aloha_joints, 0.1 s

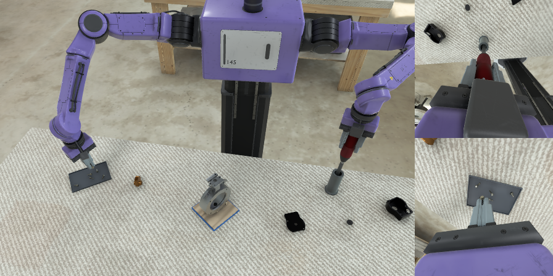R joints 133 68 3 83 -41 -62 132, 415 -557 78, -6 8 -100, 81 -58 -9, 3. L joints 149 84 31 129 -53 -105 55, 384 331 240, 0 -1 -100, -34 -94 1, 35. Torso joints 786. Camera 1136 -5 1008, -69 -10 -72, -12 99 -3
[2.596, 1.465, 0.544, 2.247, -0.927, -1.827, 0.957, 0.37, 2.322, 1.183, 0.054, 1.440, -0.717, -1.076, 2.298, 0.03, 0.786]

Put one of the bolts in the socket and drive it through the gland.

[2.660, 1.350, 0.599, 2.249, -0.760, -1.861, 1.045, 0.27, 2.405, 1.205, 0.080, 1.562, -0.599, -1.208, 2.267, 0.00, 0.784]
